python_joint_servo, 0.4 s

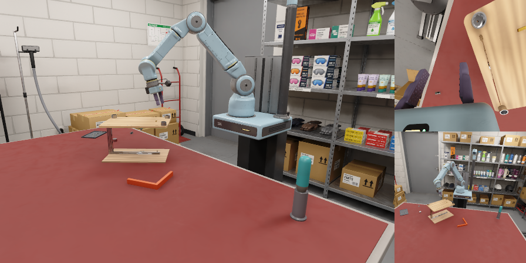R joints 34 36 1 103 -12 66 -2, 456 -243 246, -15 21 -97, 81 59 0, 58. Torso joints 588. Base. Camera 1216 888 450, -65 -71 -26, -74 68 1
arm.servo_j([0.594, 0.620, 0.010, 1.789, -0.212, 1.151, -0.030])
arm.gripper.move(0.058)
torso.move(0.588)
base.move(0.000, 0.000, 0.000)

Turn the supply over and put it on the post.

arm.servo_j([0.595, 0.620, 0.010, 1.789, -0.211, 1.152, -0.032])
base.move(0.000, -0.085, 0.001)
